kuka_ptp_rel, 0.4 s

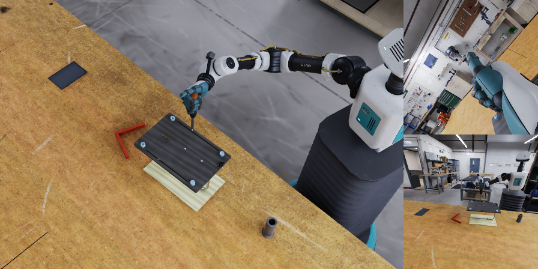R joints 28 58 100 115 -34 46, 586 -324 384, 28 96 9, 96 -29 4, 0, tips 58 99 78, 22 32 65, 5 28 62, -11 29 65, -28 37 70. Torso joints 287. Base. Camera 1193 520 1703, -35 -47 -81, -84 54 5

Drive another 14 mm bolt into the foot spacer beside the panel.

PTP_REL {A1 1.82, A2 -1.56, A3 5.08, A4 -5.24, A5 -3.04, A6 7.50}
